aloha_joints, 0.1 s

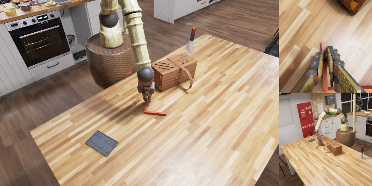R joints 19 29 37 84 15 48 21, 514 -109 802, -23 27 -93, 78 63 -1, 10. Torso joints 225. Base. Camera 1090 -685 1587, -55 49 -67, 68 73 -2
[0.329, 0.508, 0.653, 1.463, 0.255, 0.838, 0.366, 0.08, 0.225, 0.000, 0.000, 0.000]

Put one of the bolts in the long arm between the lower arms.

[0.370, 0.622, 0.603, 1.364, 0.307, 1.034, 0.301, 0.08, 0.225, 0.000, 0.000, 0.000]
